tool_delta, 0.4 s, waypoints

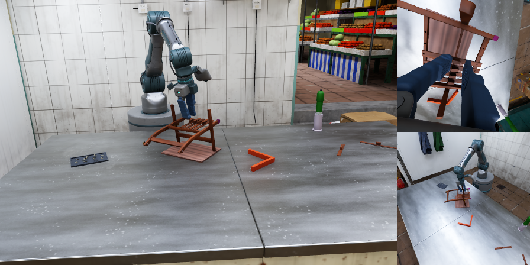R -43 367 1346, 12 98 18, 52 -21 83, 26. Base. Camera 534, -1 32 95, 100 3 0

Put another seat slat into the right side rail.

R498516421510488497500
